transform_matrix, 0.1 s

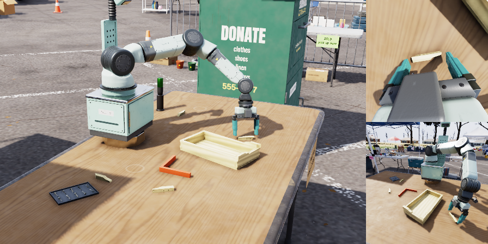R 514 262 31, 11 -17 -98, -84 -54 0, 94. Camera 987 -1631 770, -37 87 -34, 92 39 2
matrix: 0.533 -0.839 0.112 0.514 -0.820 -0.545 -0.174 0.262 0.207 0.001 -0.978 0.031; gripper: 0.094

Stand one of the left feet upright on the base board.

matrix: 0.533 -0.838 0.113 0.514 -0.820 -0.545 -0.173 0.262 0.207 0.000 -0.978 0.026
